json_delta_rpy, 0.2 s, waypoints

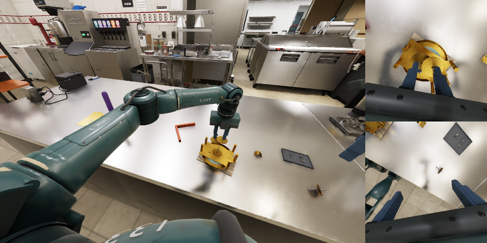R 440 -341 266, 0 0 -100, 71 -71 -1, 104. L 540 -20 115, -2 0 -100, 10 -99 0, 32. Base. Head 17 38. Camera 112 25 509, 75 23 -61, 29 -96 0

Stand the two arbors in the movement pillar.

{"left": {"position": {"x": -0.2, "y": -0.7, "z": -21.0}, "rotation": {"roll": -0.5, "pitch": 0.0, "yaw": -0.1}, "grip": 0.21}, "base": {"forward": 0.0, "left": 0.1, "turn_left": 0.0}}
